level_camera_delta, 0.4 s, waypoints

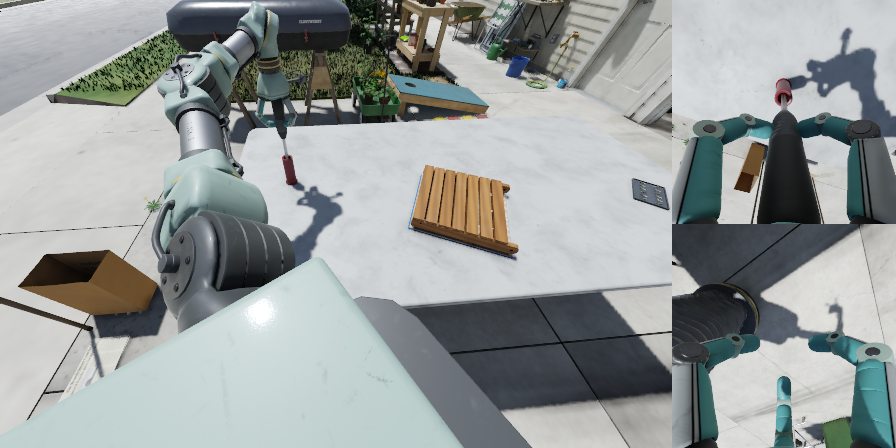R 533 320 -114, 0 100 -1, 56 0 -83, 60, tips 0 -38 140, 33 19 140, -33 19 139. L -178 355 707, 1 100 0, 86 -1 -51, 28, tips 0 23 132, 18 -10 132, -19 -11 133. Base. Head 56 50. Camera 1352, 0 77 63, 100 0 0

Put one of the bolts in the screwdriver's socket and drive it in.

R500500500500500500501i500500500m500500500 L500451500500500500485t500484490i478512483m523512482 B500500500
